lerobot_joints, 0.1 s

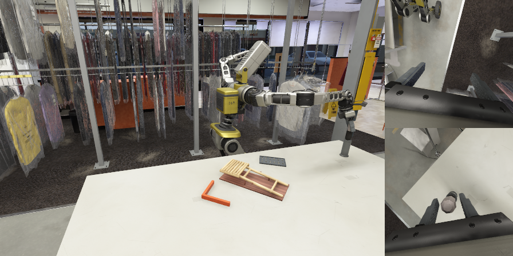R joints 112 69 -114 80 83 -73 46, 520 -507 184, 32 -20 -93, -55 -83 -1, 50. L joints -7 128 23 81 127 -107 7, 361 439 416, 0 0 -100, -1 100 0, 110. Torso joints 350. Base. Camera -696 -1429 630, 23 91 -34, 97 -25 -2
{"right_j1.pos": 112.1, "right_j2.pos": 69.2, "right_j3.pos": -113.7, "right_j4.pos": 80.5, "right_j5.pos": 82.7, "right_j6.pos": -72.6, "right_j7.pos": 45.6, "right_grip.pos": 45, "left_j1.pos": -6.5, "left_j2.pos": 127.7, "left_j3.pos": 22.9, "left_j4.pos": 80.6, "left_j5.pos": 126.5, "left_j6.pos": -107.5, "left_j7.pos": 6.8, "left_grip.pos": 100, "t1.pos": 349.7, "forward.pos": 0.0, "left.pos": 0.0, "turn_left.pos": 0.0}

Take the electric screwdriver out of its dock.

{"right_j1.pos": 110.1, "right_j2.pos": 68.7, "right_j3.pos": -113.8, "right_j4.pos": 79.1, "right_j5.pos": 82.7, "right_j6.pos": -70.4, "right_j7.pos": 45.2, "right_grip.pos": 45, "left_j1.pos": -6.5, "left_j2.pos": 127.7, "left_j3.pos": 22.9, "left_j4.pos": 80.6, "left_j5.pos": 126.5, "left_j6.pos": -107.5, "left_j7.pos": 6.8, "left_grip.pos": 100, "t1.pos": 349.7, "forward.pos": -0.2, "left.pos": 0.0, "turn_left.pos": 0.0}
